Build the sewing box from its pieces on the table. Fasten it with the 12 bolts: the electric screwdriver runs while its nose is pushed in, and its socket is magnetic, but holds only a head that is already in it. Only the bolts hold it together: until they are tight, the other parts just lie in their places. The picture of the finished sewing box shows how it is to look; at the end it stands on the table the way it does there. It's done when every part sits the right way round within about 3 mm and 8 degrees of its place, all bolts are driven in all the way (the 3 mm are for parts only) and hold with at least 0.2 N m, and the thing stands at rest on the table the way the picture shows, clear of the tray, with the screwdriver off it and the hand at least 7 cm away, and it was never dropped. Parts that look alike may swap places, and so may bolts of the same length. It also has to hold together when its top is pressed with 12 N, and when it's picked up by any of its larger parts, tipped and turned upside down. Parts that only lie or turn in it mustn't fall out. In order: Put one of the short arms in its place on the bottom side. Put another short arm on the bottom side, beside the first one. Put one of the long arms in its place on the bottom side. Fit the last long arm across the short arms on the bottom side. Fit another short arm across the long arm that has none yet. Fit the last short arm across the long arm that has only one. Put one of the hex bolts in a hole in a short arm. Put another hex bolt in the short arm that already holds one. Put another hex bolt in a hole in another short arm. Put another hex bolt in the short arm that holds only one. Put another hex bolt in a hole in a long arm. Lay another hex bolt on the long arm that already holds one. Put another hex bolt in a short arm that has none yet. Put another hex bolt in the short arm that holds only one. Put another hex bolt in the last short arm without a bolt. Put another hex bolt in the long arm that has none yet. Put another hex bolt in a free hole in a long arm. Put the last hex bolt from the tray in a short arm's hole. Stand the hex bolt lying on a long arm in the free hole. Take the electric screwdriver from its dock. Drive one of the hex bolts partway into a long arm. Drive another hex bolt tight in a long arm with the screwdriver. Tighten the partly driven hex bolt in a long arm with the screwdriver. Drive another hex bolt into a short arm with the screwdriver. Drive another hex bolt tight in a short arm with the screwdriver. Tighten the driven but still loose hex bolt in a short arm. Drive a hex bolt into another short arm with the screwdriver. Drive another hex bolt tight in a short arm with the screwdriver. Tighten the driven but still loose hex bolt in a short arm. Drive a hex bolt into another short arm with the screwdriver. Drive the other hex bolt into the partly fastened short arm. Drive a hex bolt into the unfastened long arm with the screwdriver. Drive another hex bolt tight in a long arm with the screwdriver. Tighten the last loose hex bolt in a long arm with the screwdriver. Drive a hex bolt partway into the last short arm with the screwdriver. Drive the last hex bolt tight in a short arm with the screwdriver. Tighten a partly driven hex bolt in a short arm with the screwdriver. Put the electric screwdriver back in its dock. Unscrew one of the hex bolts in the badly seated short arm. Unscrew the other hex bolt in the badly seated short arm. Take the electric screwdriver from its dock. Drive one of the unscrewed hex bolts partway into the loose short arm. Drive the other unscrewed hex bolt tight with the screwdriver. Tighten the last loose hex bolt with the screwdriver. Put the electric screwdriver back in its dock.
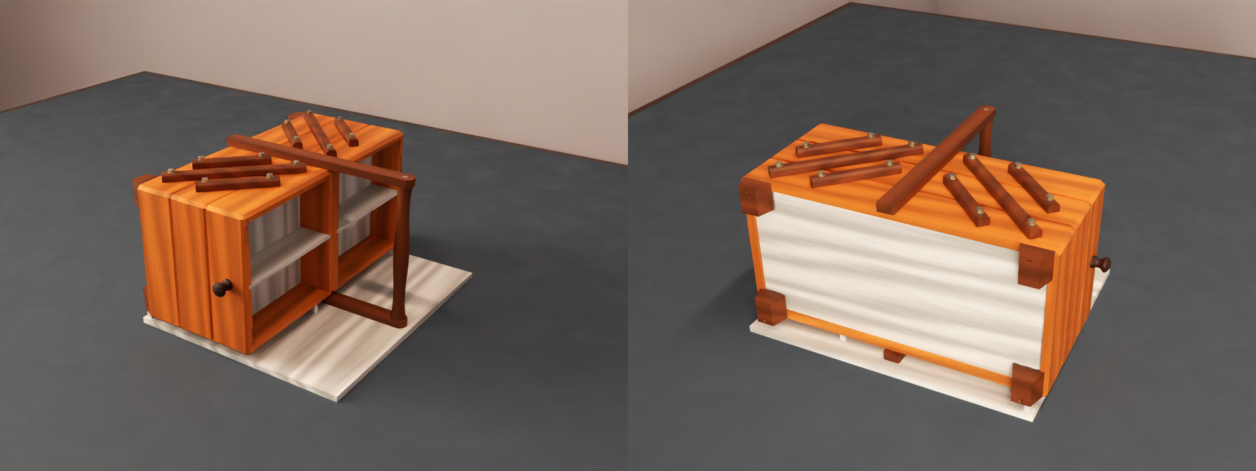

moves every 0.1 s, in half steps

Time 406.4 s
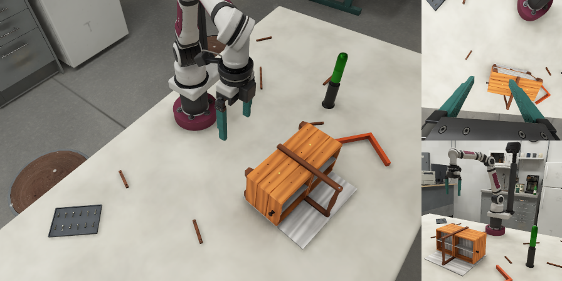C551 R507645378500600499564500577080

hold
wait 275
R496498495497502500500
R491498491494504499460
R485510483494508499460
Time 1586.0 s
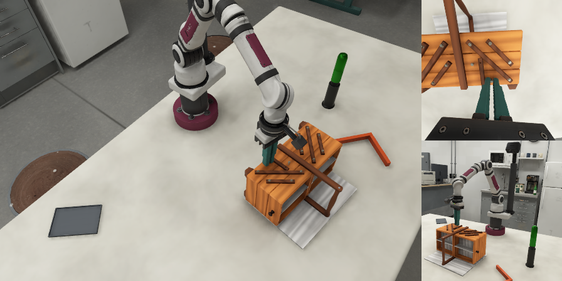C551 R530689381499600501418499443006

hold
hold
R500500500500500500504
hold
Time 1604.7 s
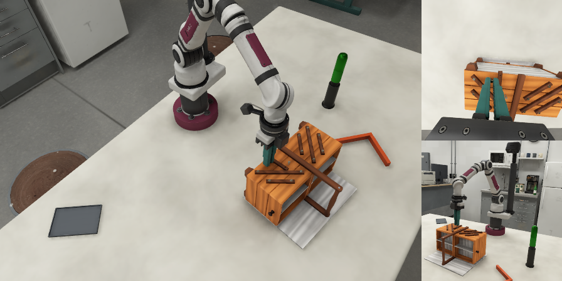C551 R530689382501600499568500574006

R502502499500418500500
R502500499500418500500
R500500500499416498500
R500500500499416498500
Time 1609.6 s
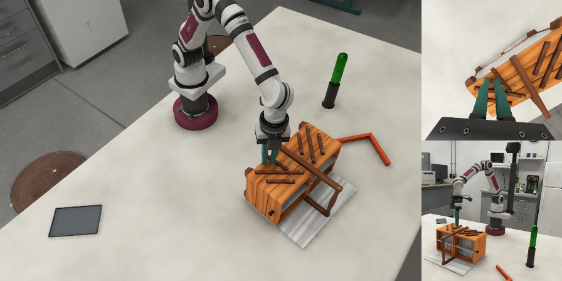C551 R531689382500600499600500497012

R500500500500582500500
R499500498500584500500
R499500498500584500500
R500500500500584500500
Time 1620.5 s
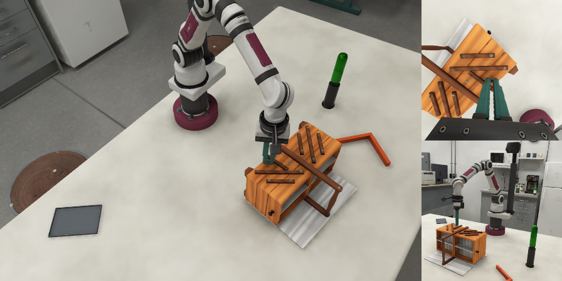C551 R530689381500600501401500513006

hold
R500502500500500500500
hold
R500502500500500500506
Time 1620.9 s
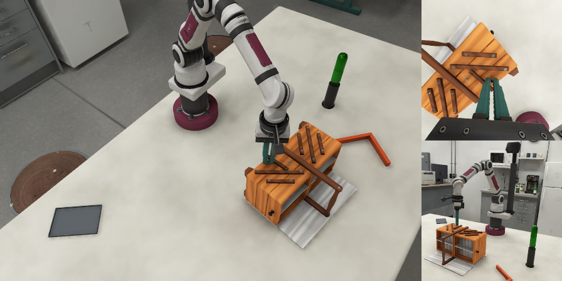C551 R530689381500600501400500509006

hold
hold
hold
hold
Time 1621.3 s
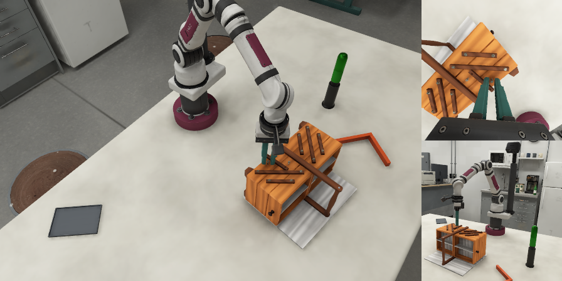C551 R530689381500600501400500509012

hold
hold
hold
hold
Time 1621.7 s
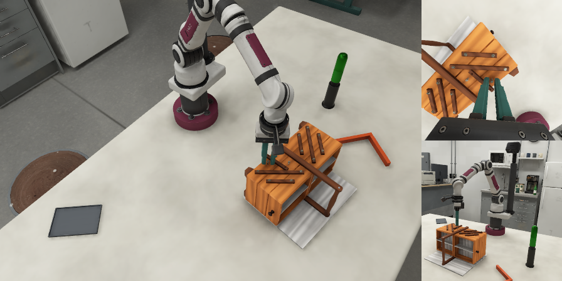C551 R530689381500600501400500509012

R500500500500502500500
R500500500500526500500
R500498500500558500500
R500498500500576500500
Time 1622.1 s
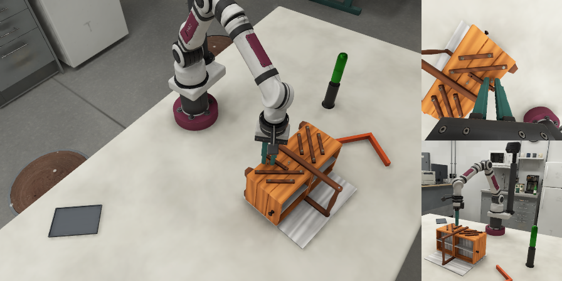C551 R530689382500600501405500530012

R502498499500582500500
R502500499500584500500
R500502500500584500500
R500502500500584500500
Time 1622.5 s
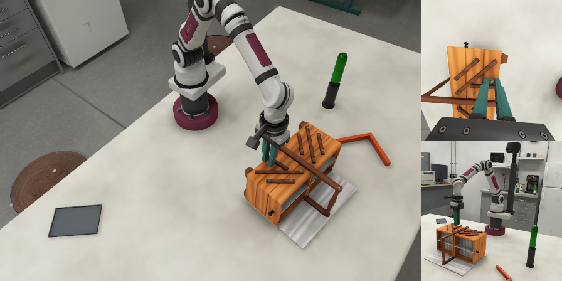C551 R530689382501600500439500579012

R500500500500582500500
R500500500500582500500
R498500501500584500500
R500500500500584500500
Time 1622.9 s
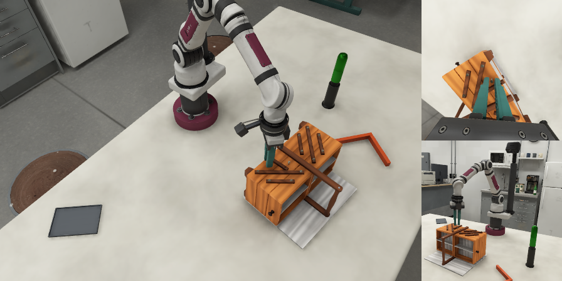C551 R530689382501600499497501600012

R500500500500584500500
R500500500500582500500
R500500500502582499500
R500498500502584499500
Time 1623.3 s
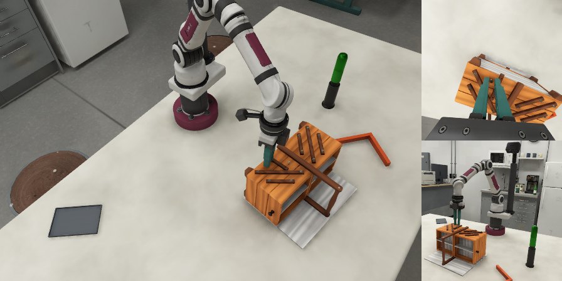C551 R530689382501600499556500583012

R500498500500584500500
R500500500500582500500
R500500500500582500500
R499500498500584500500
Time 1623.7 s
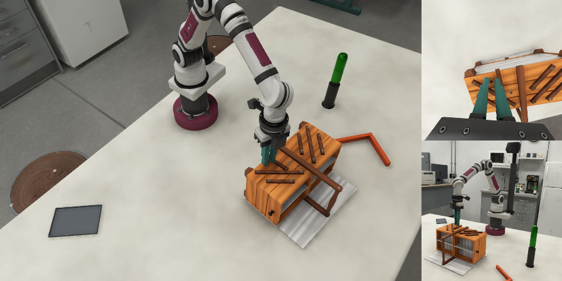C551 R530689382500600498594500535012

R500500500500582500500
R500500500502582499500
R498500501502584499500
R498500501500584500500
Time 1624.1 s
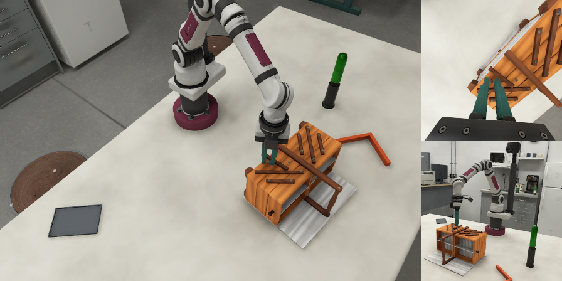C551 R531689382500600498597500474012

R500500500500582500500
R500500500500582500500
R499500498500582500500
R500500500500584500500
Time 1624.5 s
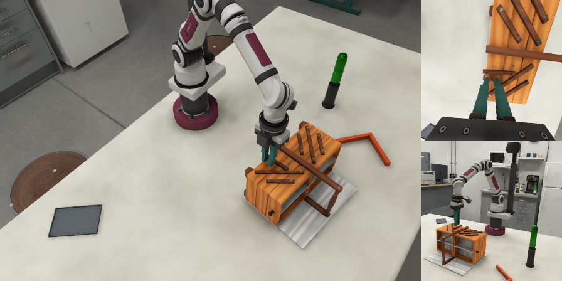C551 R531689382499600499564500423012

R500500500500584500500
R501500502500582500500
R500500500499584498500
R500500500499584498500
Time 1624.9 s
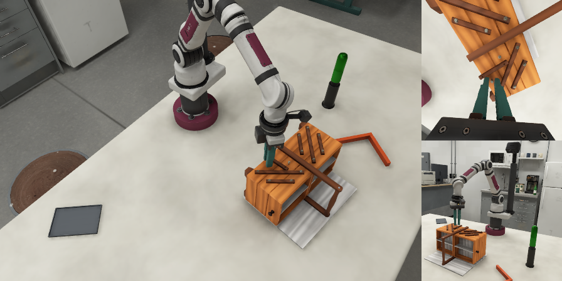C551 R531689382499600499507499400012

R500500500500582500500
R500500500500582500500
R502500499500584500500
R500500500500582500500
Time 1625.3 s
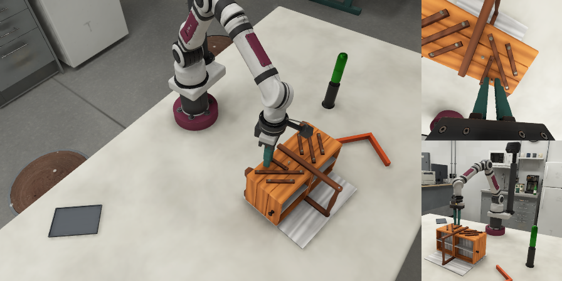C551 R530689381499600500447499415012

R501500502500582500500
R501500502500558500500
R500500500500526500500
hold
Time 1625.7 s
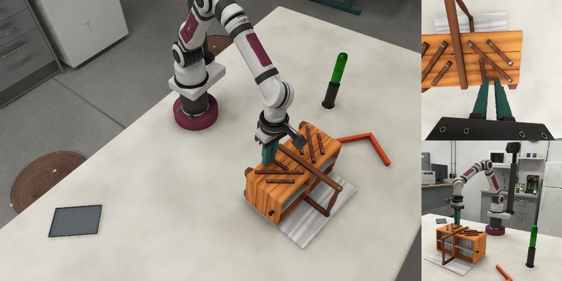C551 R530689381499600500417499444012

hold
hold
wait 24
R502500499
hold
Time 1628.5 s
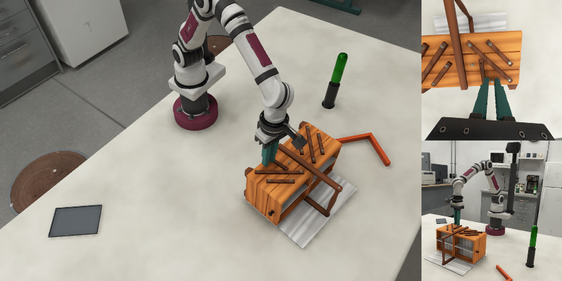C551 R530689381499600500417499444012

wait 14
R498500501
hold
hold
hold
hold
hold
R500500500500500500494
hold
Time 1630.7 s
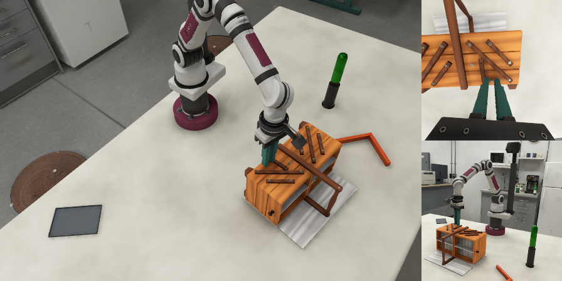C551 R530689381499600500417499444012

hold
R500500500500500500497
hold
hold
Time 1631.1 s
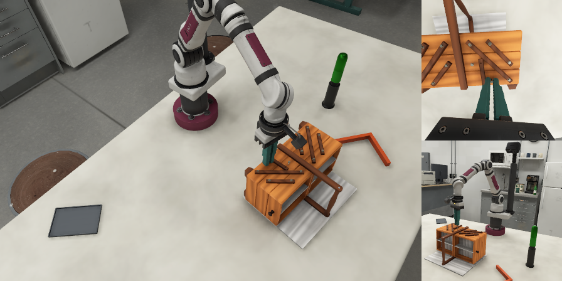C551 R530689381499600500417499444006

R500500500500500500504
hold
hold
hold
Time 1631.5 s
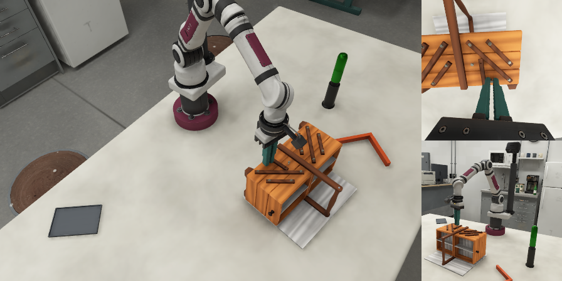C551 R530689381499600500417499444006

hold
hold
hold
hold
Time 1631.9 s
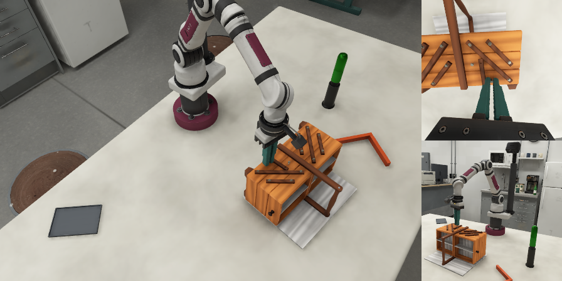C551 R530689381499600500417499444006

hold
hold
hold
R500500500500490500500
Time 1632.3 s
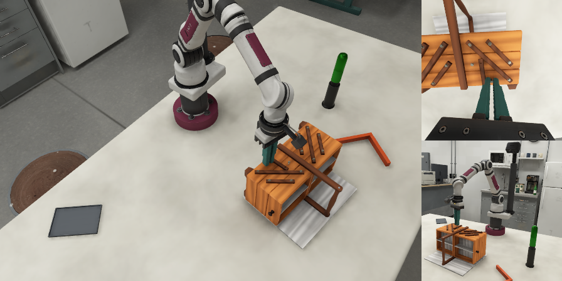C551 R530689381499600500417499444006

R500500500500458500500
R500500500500430500500
R500500500500420500500
R500500500500418500500
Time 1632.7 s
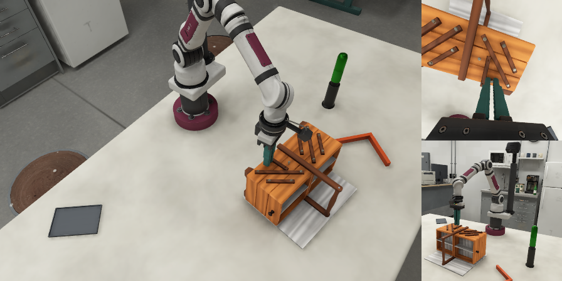C551 R530689381499600500449499414006

R500500500500416500500
R499498498500416500500
R500498500500418500500
R500500500500416500500
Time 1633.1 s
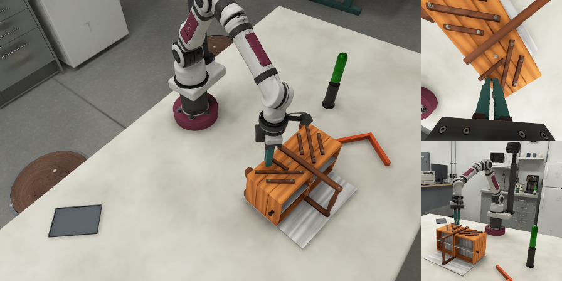C551 R531689381499600499501499400006

R500500500500416500500
R500500500501418502500
R500500500501418502500
R500500500500416500500
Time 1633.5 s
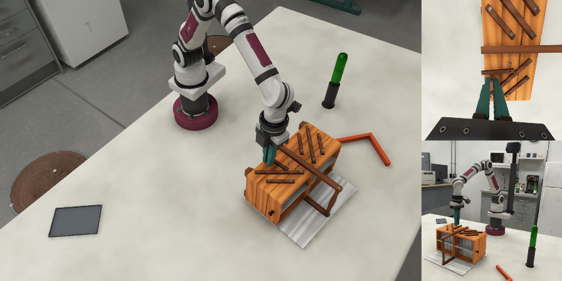C551 R531689382499600499565500424006

R500500500500416500500
R500500500500416500500
R500502500500418500500
R500502500500418500500
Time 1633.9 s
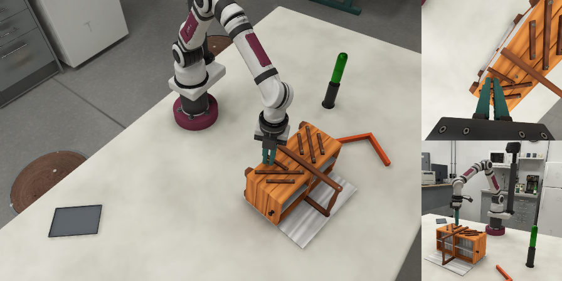C551 R531689382500600498597500476006

R500502500500416500500
R500502500500416500500
R500502500498418501500
R500502500498418501500
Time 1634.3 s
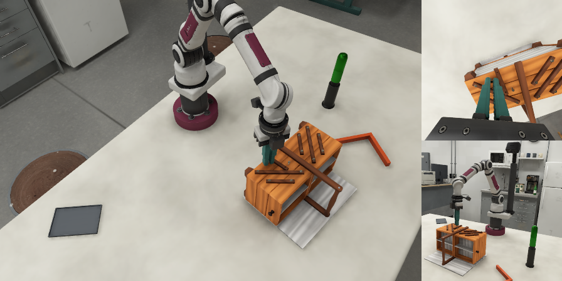C551 R530689382501600498593500537006

R500502500500416500500
R500500500500416500500
R500500500498416501500
R500500500498418501500
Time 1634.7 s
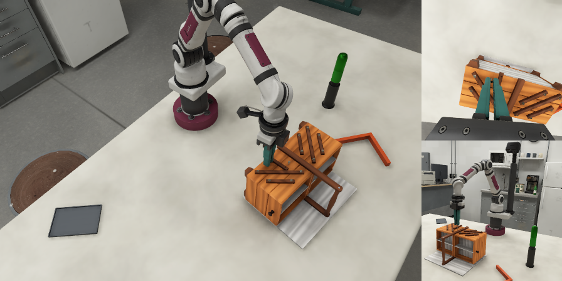C551 R530689382501600499554500584006

R500500500500418500500
R500500500500416500500
R500500500500416500500
R500500500498418501500
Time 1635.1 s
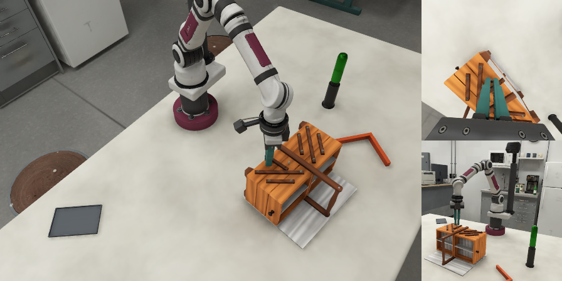C551 R530689382501600500502500600006

R500502500498418501500
R500502500500416500500
R500502500500416500500
R500502500500418500500
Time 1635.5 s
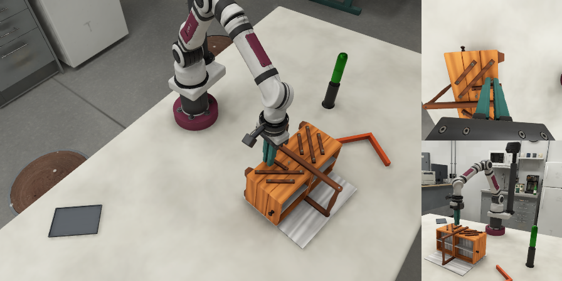C551 R530689382501600500438500578006

R500500500500416500500
R499500498500416500500
R499502498499418498500
R499502498499428498500
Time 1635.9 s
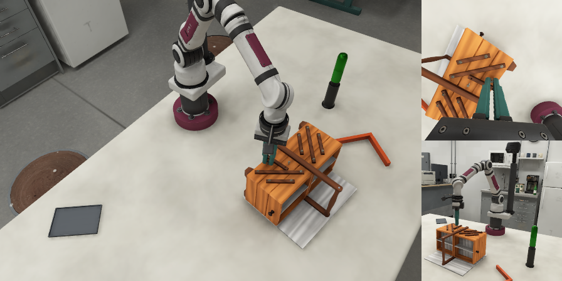C551 R530689381500600501404500527006

R499502498498458501500
hold
hold
hold
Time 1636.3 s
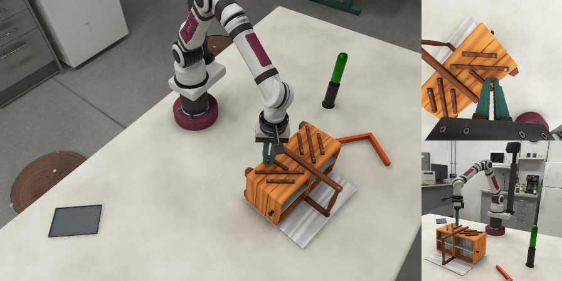C551 R530689381500600501400500509006

R499502498500500500515
R499502498500500500506
hold
hold
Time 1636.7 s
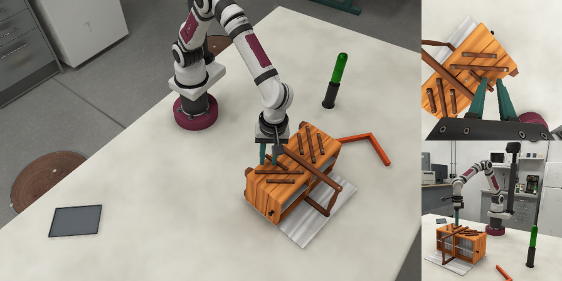C551 R530689381500600501400500508015

hold
hold
hold
hold
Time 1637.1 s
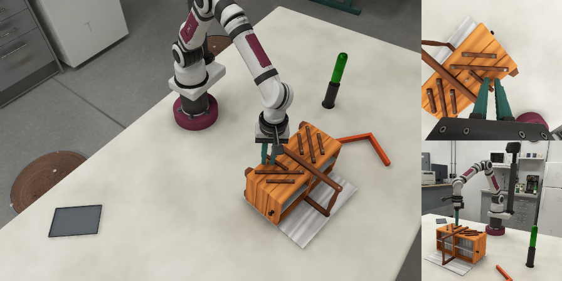C551 R530689381500600501400500509012

hold
hold
hold
hold
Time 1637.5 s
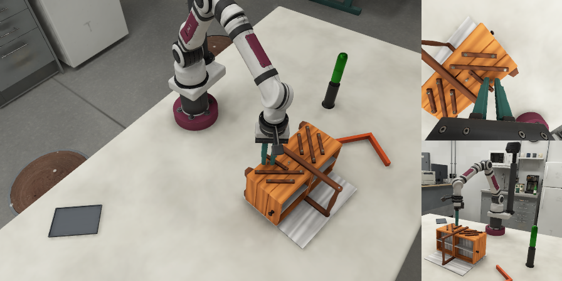C551 R530689381500600501400500509012

hold
R500500500500508500500
R502498499500538500500
R502498499500568500500
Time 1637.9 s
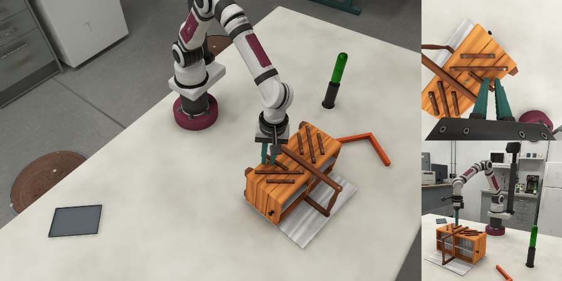C551 R530689381500600501402500520012

R500500500500582500500
R500500500500584500500
R500500500500582500500
R500500500500584500500
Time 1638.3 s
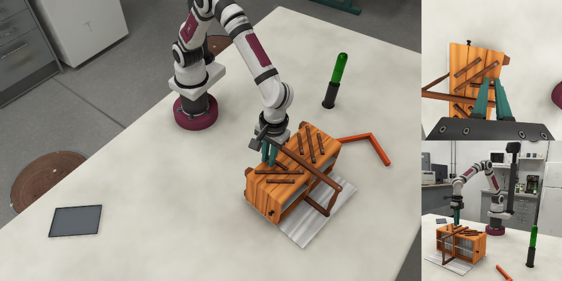C551 R530689381501600500432500573012

R500500500500584500500
R501500502500584500500
R501500502500582500500
R500500500500582500500
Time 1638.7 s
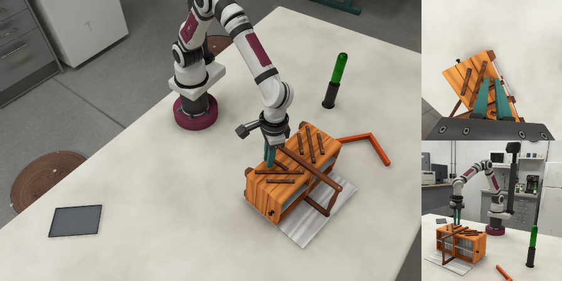C551 R530689382501600499487501599012

R500500500502584499500
R498500501502584499500
R498500501500584500500
R498500501500582500500
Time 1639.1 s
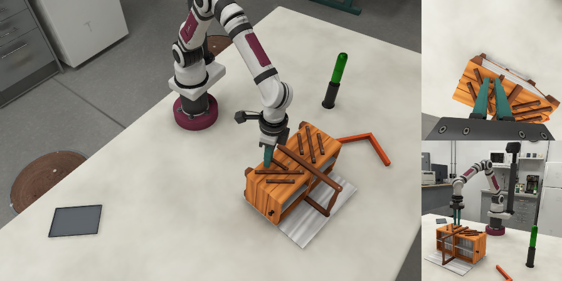C551 R530689382501600499547501588012

R500498500500582500500
R500498500500584500500
R502500499500584500500
R500500500502584499500
